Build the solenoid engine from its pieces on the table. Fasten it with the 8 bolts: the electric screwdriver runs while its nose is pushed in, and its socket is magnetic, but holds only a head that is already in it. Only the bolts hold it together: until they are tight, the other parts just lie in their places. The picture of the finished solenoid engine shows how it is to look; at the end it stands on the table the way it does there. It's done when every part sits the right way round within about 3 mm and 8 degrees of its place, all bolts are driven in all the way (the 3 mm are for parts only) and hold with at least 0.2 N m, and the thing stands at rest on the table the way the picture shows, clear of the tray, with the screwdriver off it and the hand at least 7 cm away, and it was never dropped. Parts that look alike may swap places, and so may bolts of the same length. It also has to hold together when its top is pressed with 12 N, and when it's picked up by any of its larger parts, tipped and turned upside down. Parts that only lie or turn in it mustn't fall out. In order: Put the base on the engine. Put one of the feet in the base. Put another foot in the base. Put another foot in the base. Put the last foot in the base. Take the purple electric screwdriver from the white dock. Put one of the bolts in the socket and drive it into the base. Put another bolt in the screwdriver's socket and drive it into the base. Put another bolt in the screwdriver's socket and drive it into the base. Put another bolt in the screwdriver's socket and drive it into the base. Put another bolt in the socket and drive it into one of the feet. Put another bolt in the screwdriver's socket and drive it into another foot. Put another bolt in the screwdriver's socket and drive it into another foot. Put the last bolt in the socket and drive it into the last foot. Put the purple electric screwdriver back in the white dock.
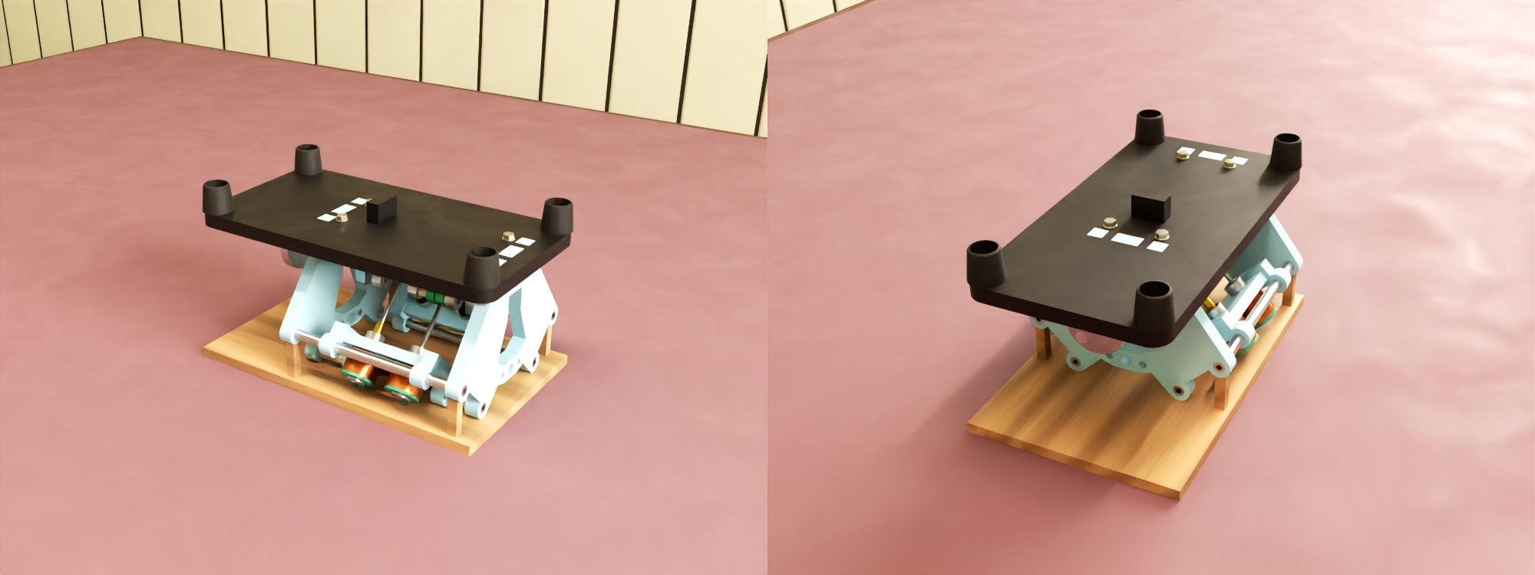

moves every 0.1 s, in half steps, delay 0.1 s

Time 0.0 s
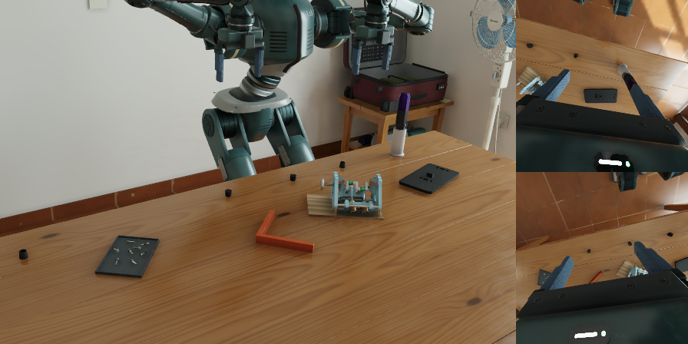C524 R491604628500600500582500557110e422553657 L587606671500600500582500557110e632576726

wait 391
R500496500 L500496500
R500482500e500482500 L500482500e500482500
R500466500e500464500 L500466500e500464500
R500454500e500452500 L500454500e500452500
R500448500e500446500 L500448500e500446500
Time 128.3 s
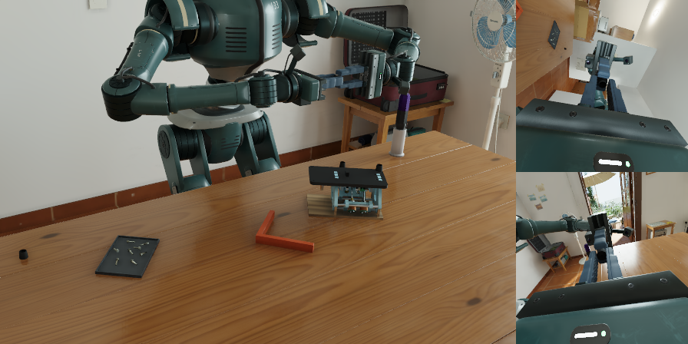C524 R551591587582500557557500418016e431597553 L551591587418500443500400500020e613589692

L500498500500500500505
hold
hold
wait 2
L501500503
hold
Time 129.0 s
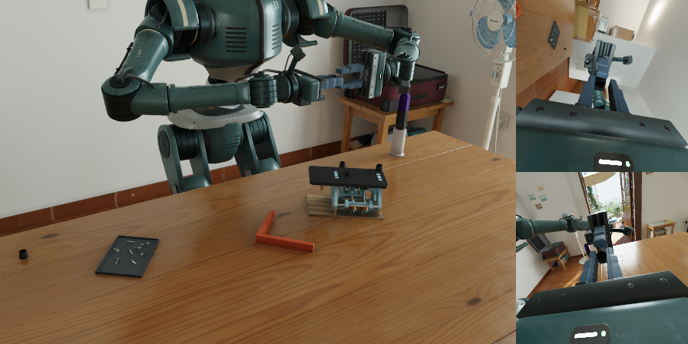C524 R551591587582500557557500418016e431597553 L551591587418500443500400500025e613589692

hold
L500500500500500500475
hold
hold
L500500500
hold
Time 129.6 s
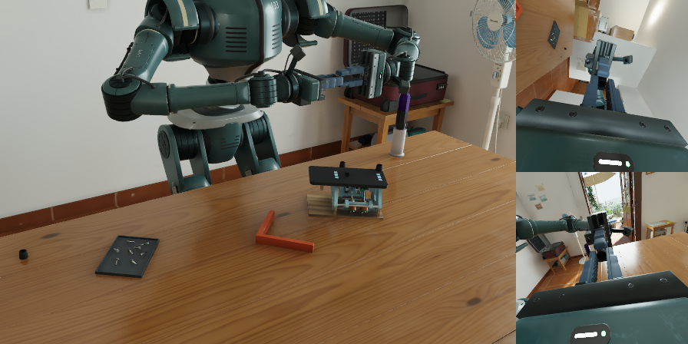C524 R551591587582500557557500418016e431597553 L551591588418500443500400500015e613589692

hold
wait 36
R500500500500500500514
hold
hold
hold
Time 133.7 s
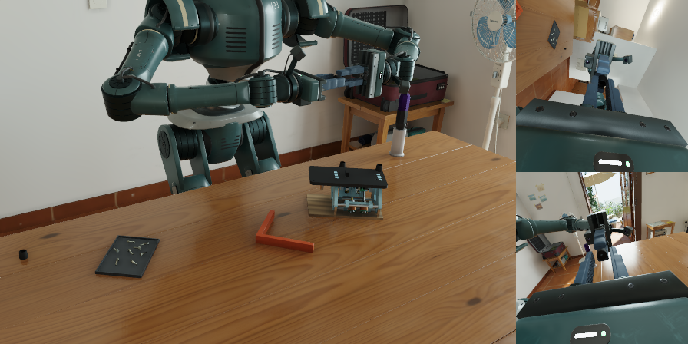C524 R551591587582500557557500418031e431597553 L551591588418500443500400500015e613589692

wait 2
R498500499
R495500497
R488500493
R478500486
R464506478498500503500 L503504499501500498500
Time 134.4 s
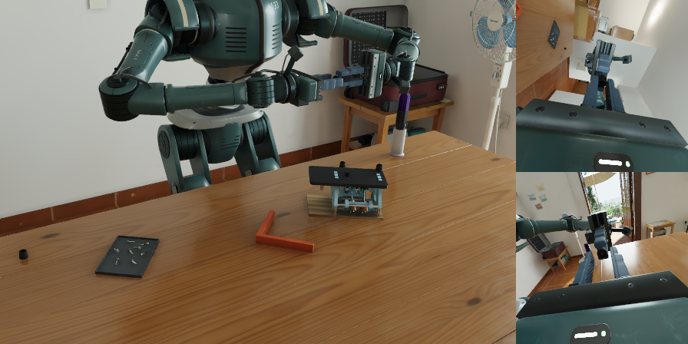C524 R548591586582500557557500418030e428597554 L551591588418500443500400500015e613589692

R449512469494500506500 L505510496501500494500
R435520464492500509500 L508518493503500486500
R423530462489498515500 L513528489506502476500
R416534462488498518500 L518534487509502471500
R416534462487500520500 L519538486510502466500
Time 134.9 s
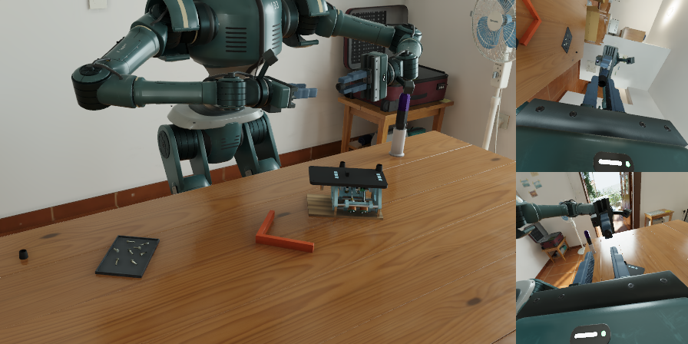C524 R529598576581514557557500418030e411590557 L554597585419516444484401496015e614584690

R413536463484500521500 L521540487511502465500
R410542464484498521500 L524540486512504463500
R409544463486498522500 L524542486512504463500e501460469
R413540458486500522500 L523542488513504464500
R414540457484500521500 L523540488512506466500
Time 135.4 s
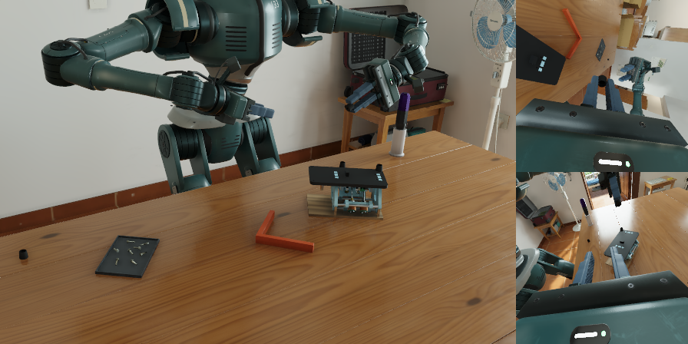C524 R504608565576538553557500418030e394580566 L560608582428549450451414487015e615575682

R414542457484500521500 L524542486512508466500
R412542456486498522500 L525540484513508464500
R412540456486498522500 L526538487513508464500
R410540456486500522500 L528538486512508466500
R411542459486500522500 L529538484514508467500
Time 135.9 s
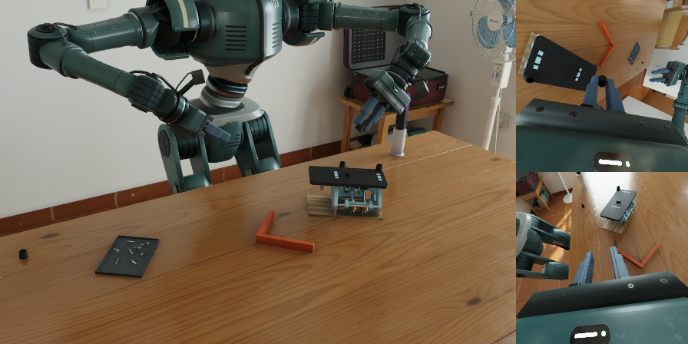C524 R480620553566560546558499418030e385574574 L568619578445575463424437483015e613568671

R409542463484500521500 L527538485514508467500
R409538465484498521500 L526536487514510467500
R409536465485498523500 L525536489516510468500
R410536461486500522500e485494519 L526538487516510468500e474478444
R410536456486500522500 L526538487518512469500
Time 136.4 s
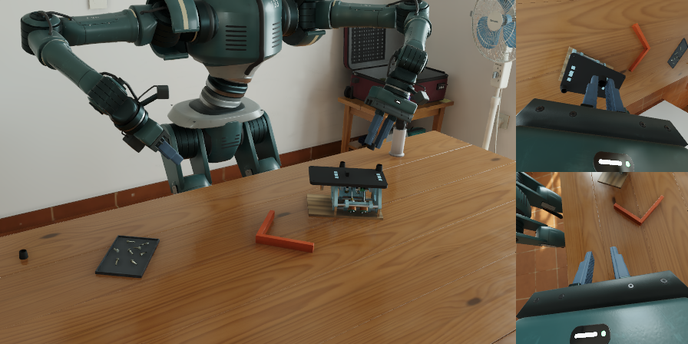C524 R457629544553576537558499419030e381570579 L574629574467592478409463483015e609564660

R411540455486500522500 L527534488518512469500
R411542455486500522500 L527532488518512469500
R405542456484500521500 L525536489517510470500
R404542455484500521500 L519536490514508476500
R405542454485500523500 L513536493510506483500
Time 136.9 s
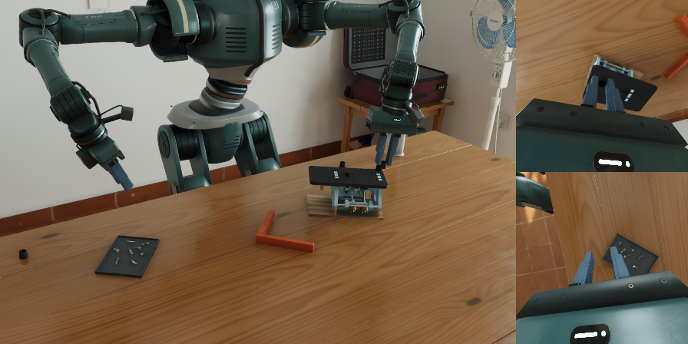C524 R428642530535591524558499419030e379568582 L582640571495600497401495491015e599562642

R407542457485498523500 L506530497506504490500
R409538458486498522500 L504522500
R408536460484500521500 L502514501
R406534463484500521500
R408534464486500522500
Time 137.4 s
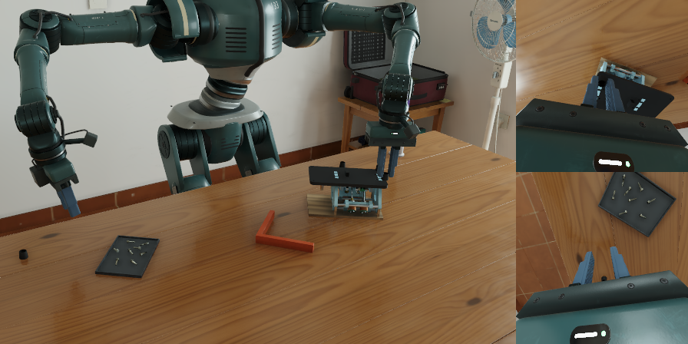C524 R402652519515598511559500419030e379569581 L583645570500600500400500492015e597564640

R417534460486500522500
R430536461488500518500
R448534471490500513500
R464528482492500509500
R483520490
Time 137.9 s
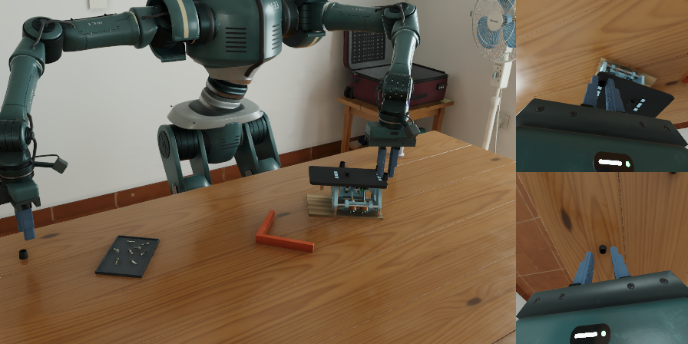C524 R385661511501600502559501419030e381573578 L583645570500600500400500492015e597564640

R496512495
hold
hold
hold
R500500500
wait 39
R500502500
R500508500 L500504500
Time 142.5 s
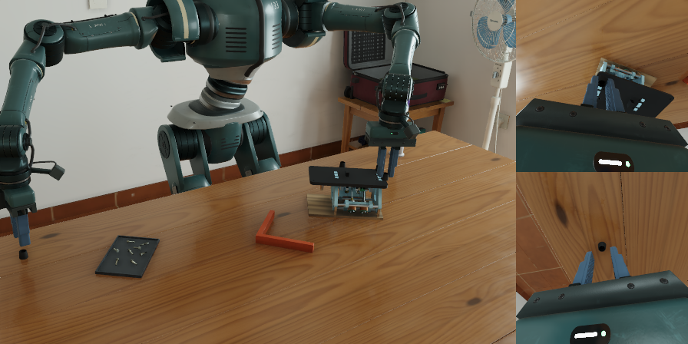C524 R384663510500600501559501419030e382574577 L583645570500600500400500492015e597564640

R498516499 L500510500
R498524499 L502514501
R498530499 L502514501
R498530499 L502510501
R498524499 L502506501
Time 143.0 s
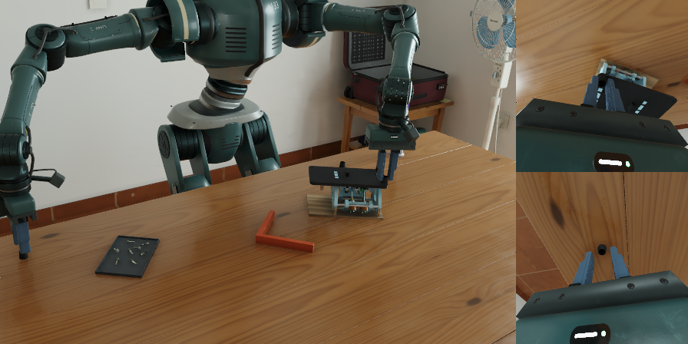C524 R383668510500600501559501419030e384577576 L583647570500600500400500492015e597566639

R500518500
R500512500
hold
hold
R500500500499500502469
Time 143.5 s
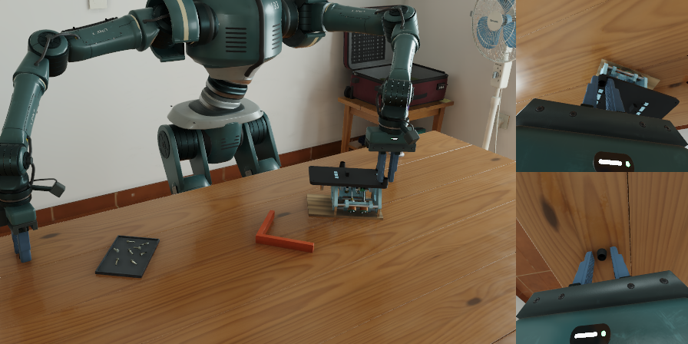C524 R383672510500600501559501419030e385579574 L583648570500600500400500492015e597566639

hold
hold
hold
hold
hold
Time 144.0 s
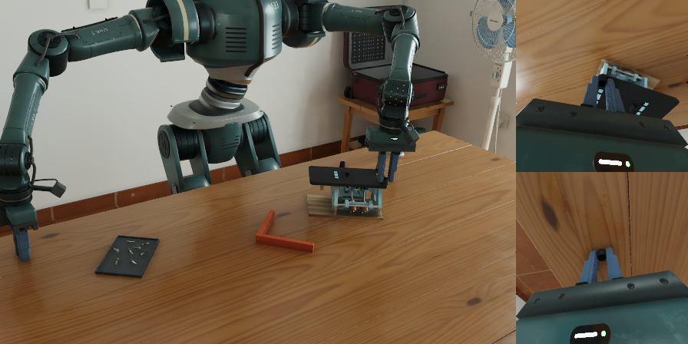C524 R383672510499600500559501419016e385579575 L583648570500600500400500492015e597566639

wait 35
L500500500500500500514
R500494500 L500500500500500500512
R500484500
R507468504
R521454507
R540452515501504498500 L500498500
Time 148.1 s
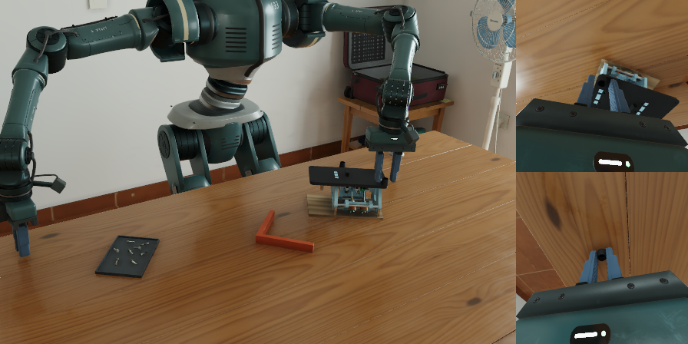C524 R384669510499600500559501419016e384577576 L583648570500600500400500492027e597566639

R560462524501506498500 L501496498
R576472531500506500500 L501488503
R587478537500508500500 L500480512500502500503
R592482540501510498500 L498476529
R590488539501508498500 L492478548
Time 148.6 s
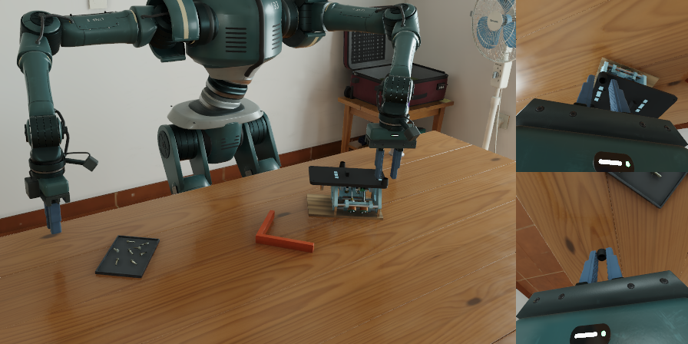C524 R404658518499600500554500416016e379569581 L583645572500600500400500493030e599563642

R590490539500508500500 L488484571
R595488539500508500500 L484490590502502501500
R597488543501508498500 L483494600
R596490545501510498500 L479498603502502501500
R594488541500510500500 L479506603502502501500e525484569
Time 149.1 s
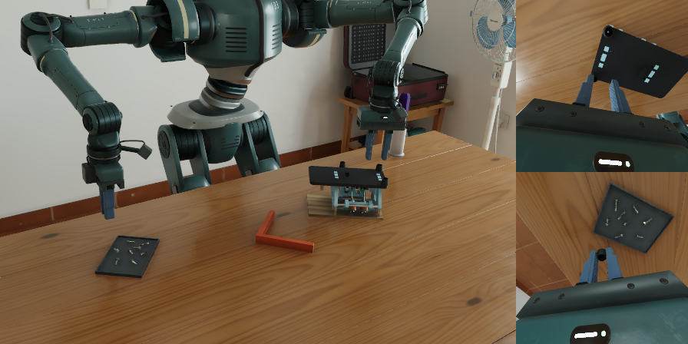C524 R427655528499600500548500412016e381571579 L580641592500600500400500494030e607558656

R595486535502508501500 L479516603500502500500
R593486531502508501500 L482526602502504501500
R590490532500510500500 L484532599e522534572
R592488533499508497500e543534464 L484536594502502501500
R591486535501508498500 L485540592500502500500e514550574
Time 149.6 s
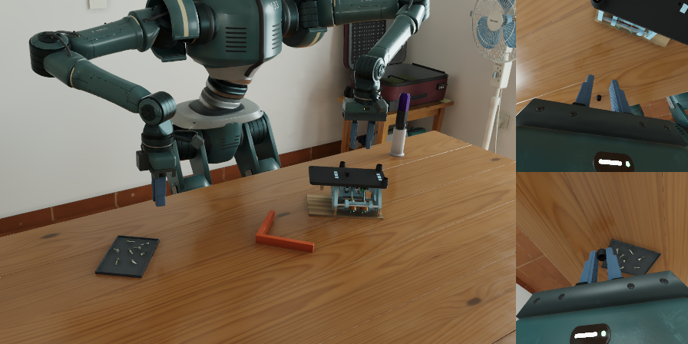C524 R456652539499600500539500408016e391582569 L574648623499600500400499497030e614561680

R590484536500508500500 L485542588500502500500e510562581
R590486539500508500500 L489546585
R591486537500508500500 L490542572500502500500e497540563
R594486541500508500500e582536463 L491536552e494536547
R595486539500508500500 L496528532
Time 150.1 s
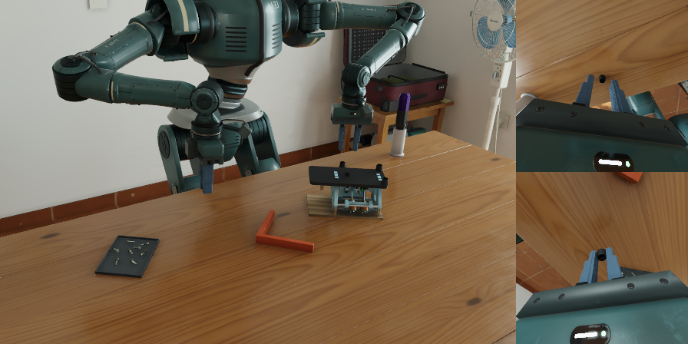C524 R481648550499600500532500405016e410593558 L571659645500600500400500499030e615575699

R594486532500510500500 L497520514
R593490534501510498500 L498514503
R595484535501508498500
R596482538500508500500
R594484537500508500500
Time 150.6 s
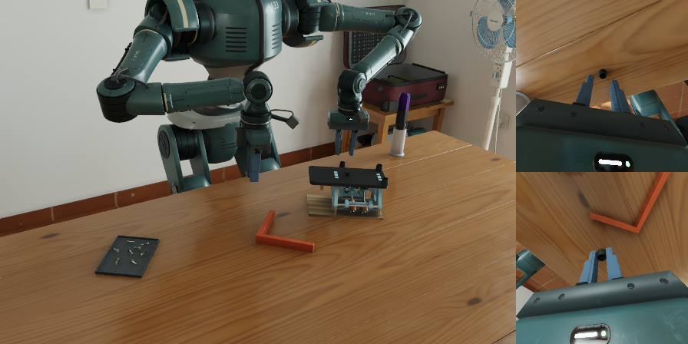C524 R508643559499600500524500403016e437599553 L570663648500600500400500498030e615576700

R592486536500508500500
R591488535498508499500e596480501
R583496532498508499500
R573502529501506498500
R554514523501504498500
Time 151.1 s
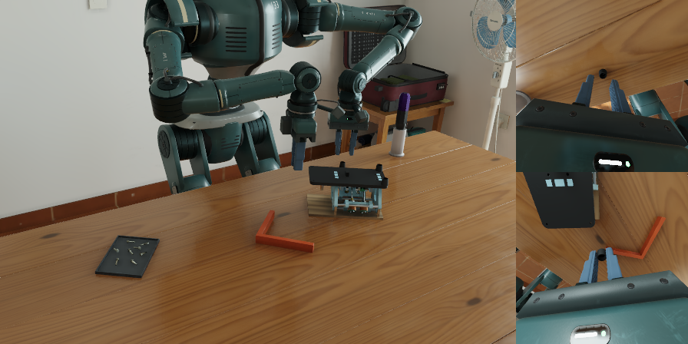C524 R531641568498600499516500401016e459597554 L570663648500600500400500499030e615576700

R535524515
R518526508
R505520503
R499512502
R497506501500502500500
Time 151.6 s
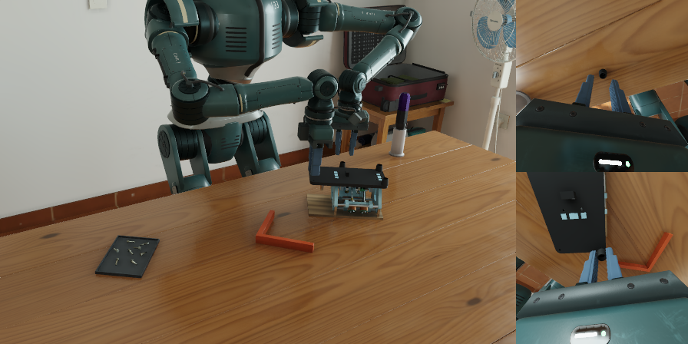C524 R539646572499600500515500401016e467599557 L570663648499600500400499499030e615576700

hold
R500500500
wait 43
L500502500
R503506499 L498508499
R503512499 L498516499
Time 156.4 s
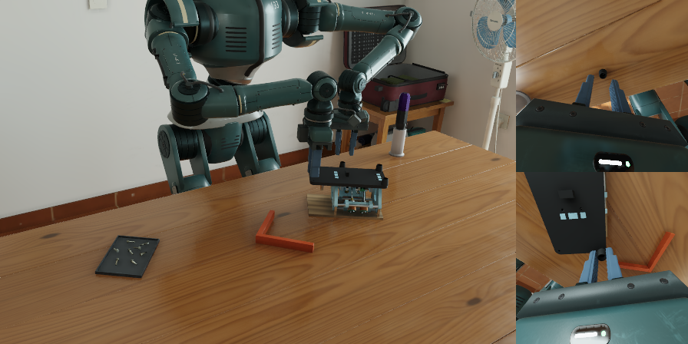C524 R539646572499600500514500401016e467599557 L570663648499600500400499499030e615576700

R503514499 L499524497
R503512499 L497530496
R500510500 L499530497
L500524500
R500502500 L500516500
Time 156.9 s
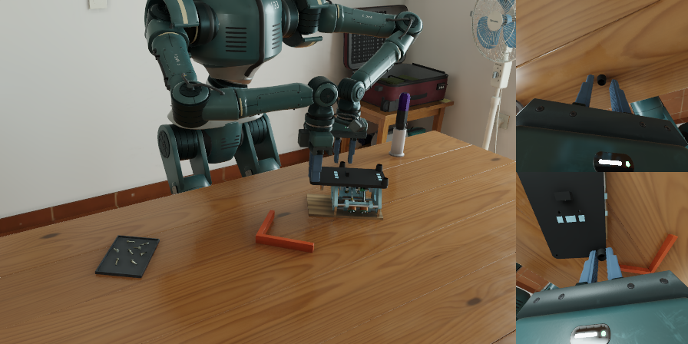C524 R540650572499600500514500401016e467601558 L570670648499600500400499498030e615579696

L500510500e499512502
L500504500
hold
hold
L500500500500500500470
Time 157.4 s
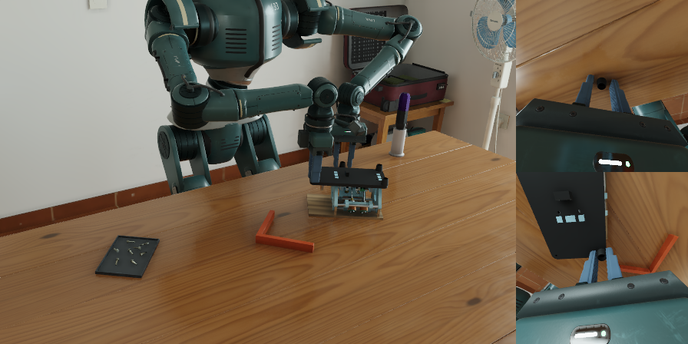C524 R540650572499600500514500401016e467601557 L570672648499600500400499499030e615581696

R500500500
hold
hold
hold
hold
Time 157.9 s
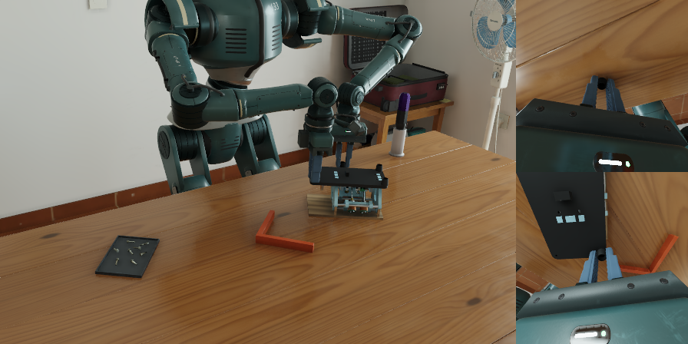C524 R540650572499600500514500401016e467601557 L570672648499600500400499499016e615581696

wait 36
R500500500500500500515 L500498500
R500500500500500500511 L500488500
L499474497
L495458488
L488448477501502498500
R500496500 L479444461
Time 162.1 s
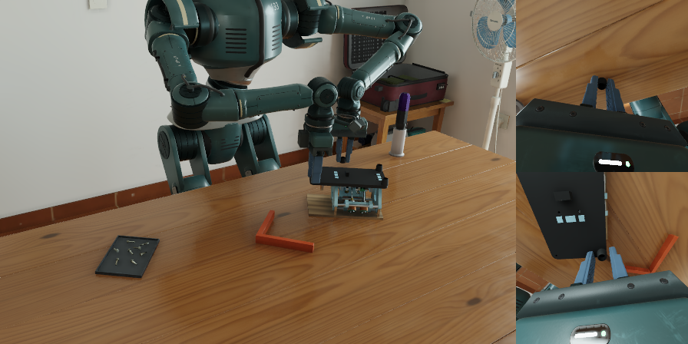C524 R540650572499600500514500401027e467601557 L569665646500600500400500499016e615578696

R498490499 L471446445502502501500
R497480496500498500500 L464452429502504501500
R491472492500494500483 L459456422500504500500
R472470484500488500500 L455458420500504500500e484480402
R453474474500482500500 L456458423
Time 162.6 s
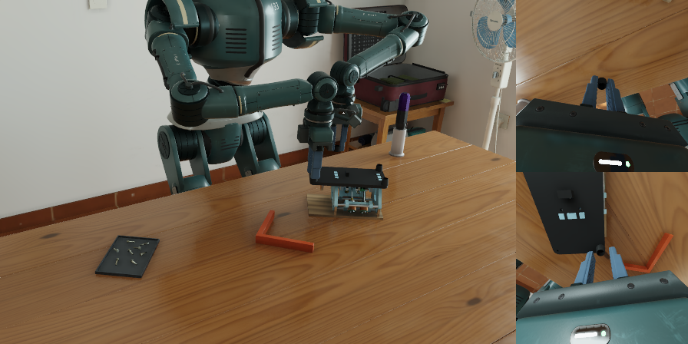C524 R538645571499600500517500401018e464597556 L560651628500600501400500502016e613574672

R437486460500476500500 L458460424499504502500
R426500452500470500500e420498478 L461466423
R418508445500466500500 L460472420498504499500e464484420
R415514443502466501500 L459480422
R415518443502466501500 L462494428500504500500
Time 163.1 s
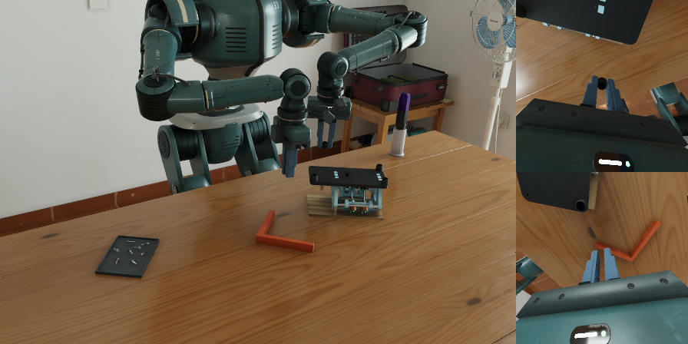C524 R518643558499600499543500410010e442594551 L548641606500600501400500505016e604570649

R418522442500466500500 L470510440
R416524442500464500500 L480518454497502501500
R416526442500464500500 L486524472
R414526445499466502500 L493522487
R414524449499466502500 L497516496
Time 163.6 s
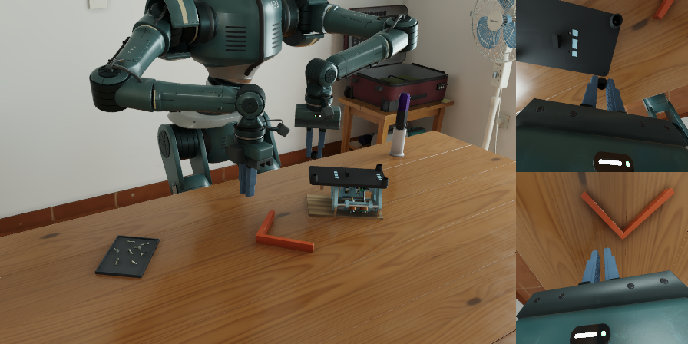C524 R497649544500600500568500427010e423591553 L541645594500600501400500507016e598573640

R415520450500466500500 L498508499
R415520450500466500500
R415516448500464500500
R415514448500464500500
R416516449500466500500
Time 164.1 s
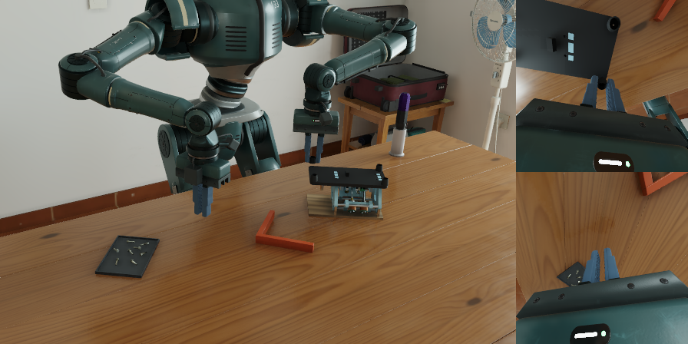C524 R473655530500600500588500453010e406587559 L541647593500600500400500507016e597574640

R418518450499466502500
R415518450499464502500
R412518448500464500500
R414516445500466500500
R419518448500468500500
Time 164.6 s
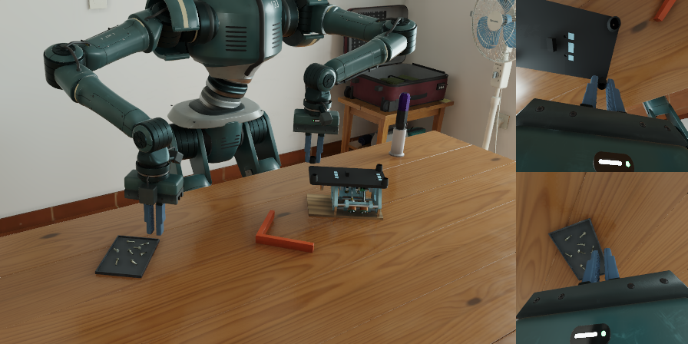C524 R449660515500600500599500485010e397584564 L541647593500600500400500507016e597574640

R437518458500472500500
R454518467499478502500
R474516481499488502500
R489510491
R497504498498498499500
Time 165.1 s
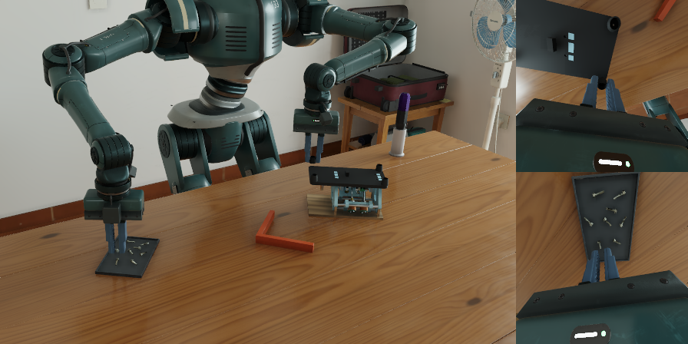C524 R434665505500600501600500507010e396584565 L541647593500600500400500507016e597574640

hold
R500500500
hold
hold
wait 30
L501504498
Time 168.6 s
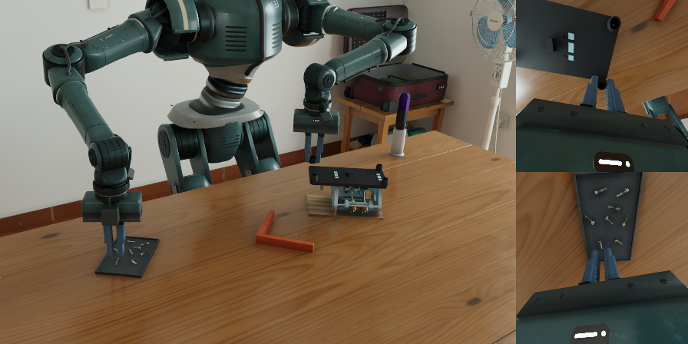C524 R433665505500600500600500508010e396585565 L541647593500600500400500507016e597574640

L501508498
L499512497
L499514497
L499512497
L499508497
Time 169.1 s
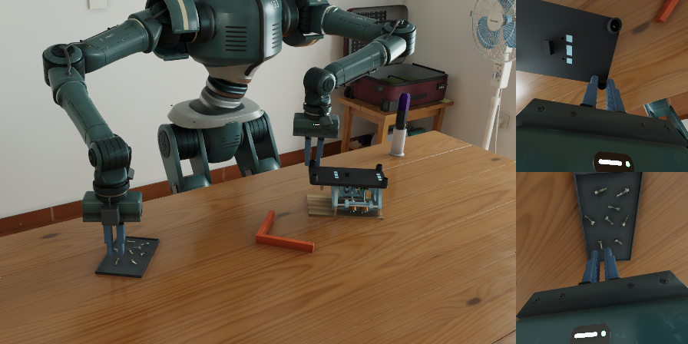C524 R433665505500600500600500508010e396585565 L541649593500600500400500507016e597575639

hold
L500504500
hold
hold
L500500500
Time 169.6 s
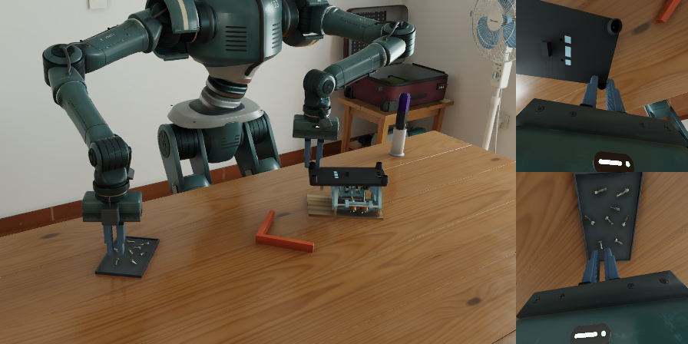C524 R433665505500600500600500508010e396585565 L541650592500600500400500507016e596576639

hold
hold
hold
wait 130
L500500500
hold
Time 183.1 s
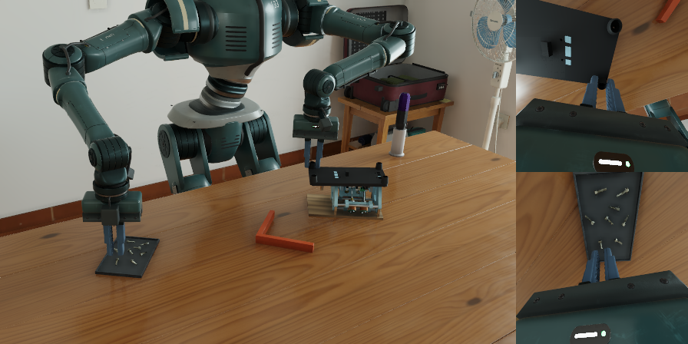C524 R433665505500600500600500508010e396585565 L541650592500600500400500507016e596576639

L500498500
hold
hold
hold
hold
L500500500500500500514
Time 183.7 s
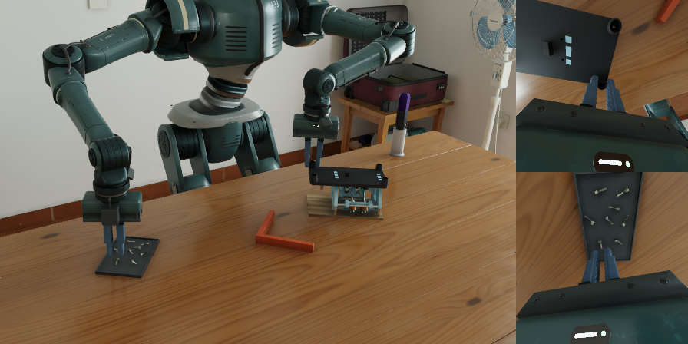C524 R433665505500600500600500508010e396585565 L541650592500600500400500507016e596576639

L501500498500500500511
hold
L498498499
hold
hold
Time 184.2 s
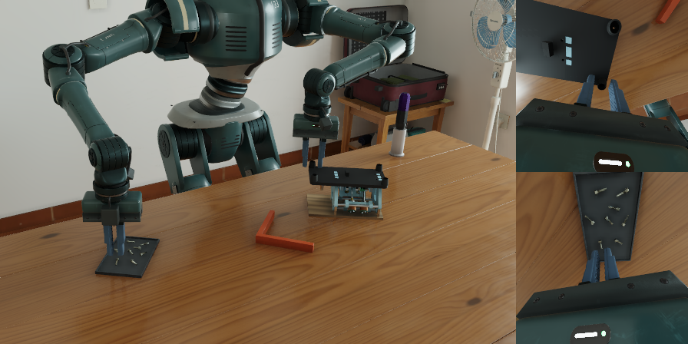C524 R433665505500600500600500508010e396585565 L541649592500600500400500507027e596576639

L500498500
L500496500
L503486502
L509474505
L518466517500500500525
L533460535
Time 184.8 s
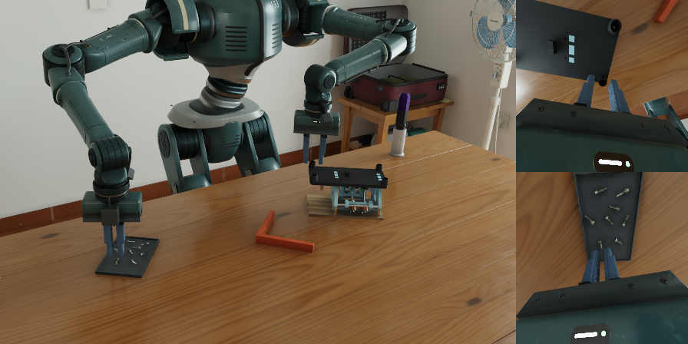C524 R433665505500600500600500508010e396585565 L542645593500600500400500507027e598573641

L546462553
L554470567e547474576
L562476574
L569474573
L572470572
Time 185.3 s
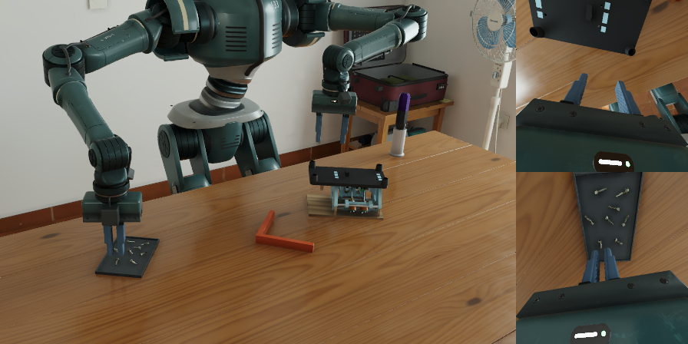C524 R433665505500600500600500508010e396585565 L557636610500600500400500507052e611567664

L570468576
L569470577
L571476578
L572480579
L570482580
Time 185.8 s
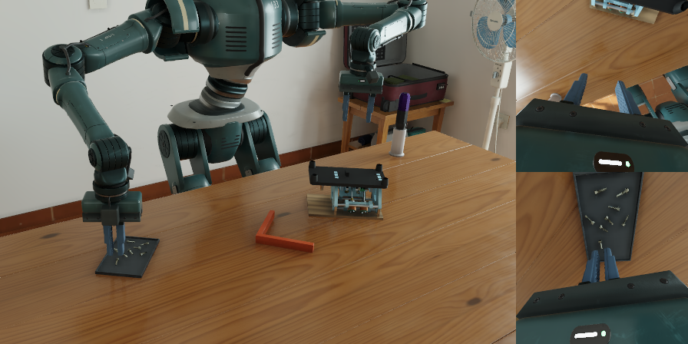C524 R433665505500600500600500508010e396585565 L574629629500600500400500507052e615565692

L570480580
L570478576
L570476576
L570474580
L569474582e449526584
